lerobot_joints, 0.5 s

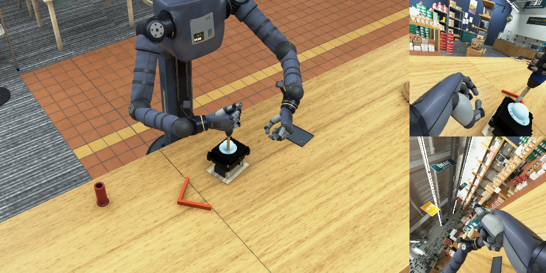R joints 27 31 -7 88 120 -56 19, 578 -173 322, -17 98 11, 98 16 11, 0, tips 67 95 79, 21 40 78, 6 32 68, -11 30 67, -28 42 76. L joints 57 16 -59 67 89 -35 22, 650 -83 170, -18 -79 -58, -95 30 -10, 3, tips 17 -34 106, 18 -60 108, 7 -43 74, -10 -40 66, -21 -39 59. Torso joints 680. Base. Camera 1607 -1094 1415, -60 44 -67, 60 80 -1
{"right_j1.pos": 26.8, "right_j2.pos": 31.4, "right_j3.pos": -7.2, "right_j4.pos": 88.1, "right_j5.pos": 120.2, "right_j6.pos": -56.3, "right_j7.pos": 18.8, "right_grip.pos": 0, "right_thumb_x.pos": 66.5, "right_thumb_y.pos": 94.6, "right_thumb_z.pos": 79.2, "right_index_x.pos": 21.2, "right_index_y.pos": 39.6, "right_index_z.pos": 77.7, "right_middle_x.pos": 5.6, "right_middle_y.pos": 31.6, "right_middle_z.pos": 68.4, "right_ring_x.pos": -10.8, "right_ring_y.pos": 30.4, "right_ring_z.pos": 67.4, "right_little_x.pos": -28.3, "right_little_y.pos": 42.4, "right_little_z.pos": 75.5, "left_j1.pos": 56.8, "left_j2.pos": 16.3, "left_j3.pos": -59.4, "left_j4.pos": 67.2, "left_j5.pos": 89.4, "left_j6.pos": -34.6, "left_j7.pos": 21.7, "left_grip.pos": 3, "left_thumb_x.pos": 17.4, "left_thumb_y.pos": -33.6, "left_thumb_z.pos": 105.9, "left_index_x.pos": 18.1, "left_index_y.pos": -60.3, "left_index_z.pos": 107.6, "left_middle_x.pos": 6.7, "left_middle_y.pos": -43.5, "left_middle_z.pos": 74.0, "left_ring_x.pos": -9.8, "left_ring_y.pos": -40.4, "left_ring_z.pos": 66.1, "left_little_x.pos": -20.9, "left_little_y.pos": -38.6, "left_little_z.pos": 59.3, "t1.pos": 680.2, "forward.pos": 0.0, "left.pos": 0.0, "turn_left.pos": 0.0}

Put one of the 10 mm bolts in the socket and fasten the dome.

{"right_j1.pos": 27.1, "right_j2.pos": 31.3, "right_j3.pos": -7.4, "right_j4.pos": 87.8, "right_j5.pos": 119.9, "right_j6.pos": -56.3, "right_j7.pos": 18.6, "right_grip.pos": 0, "right_thumb_x.pos": 63.8, "right_thumb_y.pos": 96.0, "right_thumb_z.pos": 79.7, "right_index_x.pos": 21.3, "right_index_y.pos": 39.6, "right_index_z.pos": 73.6, "right_middle_x.pos": 5.5, "right_middle_y.pos": 33.3, "right_middle_z.pos": 63.4, "right_ring_x.pos": -10.9, "right_ring_y.pos": 30.9, "right_ring_z.pos": 63.0, "right_little_x.pos": -28.4, "right_little_y.pos": 42.1, "right_little_z.pos": 73.1, "left_j1.pos": 56.7, "left_j2.pos": 16.4, "left_j3.pos": -59.4, "left_j4.pos": 67.3, "left_j5.pos": 89.3, "left_j6.pos": -34.6, "left_j7.pos": 21.8, "left_grip.pos": 3, "left_thumb_x.pos": 17.3, "left_thumb_y.pos": -33.4, "left_thumb_z.pos": 105.9, "left_index_x.pos": 18.0, "left_index_y.pos": -60.1, "left_index_z.pos": 107.5, "left_middle_x.pos": 6.7, "left_middle_y.pos": -43.6, "left_middle_z.pos": 74.2, "left_ring_x.pos": -9.9, "left_ring_y.pos": -40.3, "left_ring_z.pos": 65.4, "left_little_x.pos": -20.7, "left_little_y.pos": -38.5, "left_little_z.pos": 59.3, "t1.pos": 680.3, "forward.pos": 0.0, "left.pos": 0.0, "turn_left.pos": 0.0}
